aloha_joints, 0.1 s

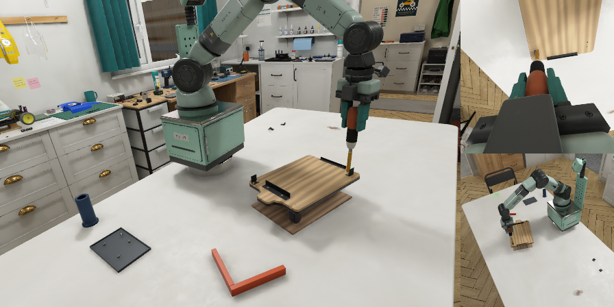R joints -21 42 -24 88 20 55 98, 537 20 246, 0 0 -100, -95 30 1, 34. Camera 717 -763 517, -57 71 -41, 80 59 -8
[-0.367, 0.731, -0.422, 1.538, 0.343, 0.952, 1.716, 0.37]

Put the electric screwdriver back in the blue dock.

[-0.373, 0.701, -0.433, 1.526, 0.330, 0.992, 1.725, 0.26]
